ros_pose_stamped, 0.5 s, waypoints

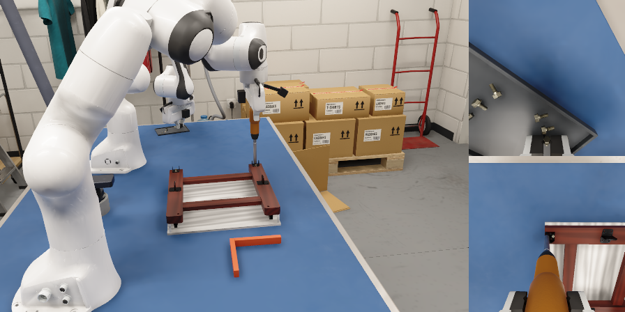R 521 133 233, 2 0 -100, 0 -100 0, 35. L 259 749 17, 0 0 -100, 62 78 0, 6. Camera 319 -1138 618, 9 92 -38, 99 -11 -3
right_pose: {position: {x: 0.5211, y: 0.1331, z: 0.2335}, orientation: {x: -1.000, y: -0.001, z: -0.010, w: 0.002}}
right_gripper: {position: 0.0352}
left_pose: {position: {x: 0.2587, y: 0.7491, z: 0.0172}, orientation: {x: -0.331, y: -0.944, z: 0.000, w: 0.001}}
left_gripper: {position: 0.0061}

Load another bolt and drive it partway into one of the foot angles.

right_pose: {position: {x: 0.5211, y: 0.1331, z: 0.2325}, orientation: {x: -1.000, y: 0.000, z: -0.010, w: 0.003}}
right_gripper: {position: 0.0000}
left_pose: {position: {x: 0.2648, y: 0.7439, z: 0.0167}, orientation: {x: -0.331, y: -0.944, z: 0.000, w: 0.001}}
left_gripper: {position: 0.0211}
